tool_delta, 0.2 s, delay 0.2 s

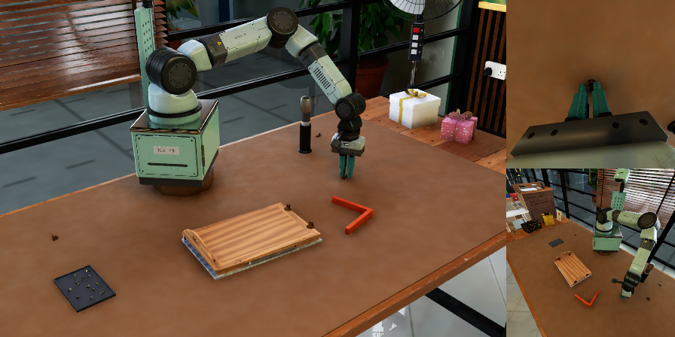R 281 856 1667, 0 100 0, -92 0 40, 13. Camera 875, -1 45 89, 100 2 0

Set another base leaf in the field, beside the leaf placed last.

R499499502
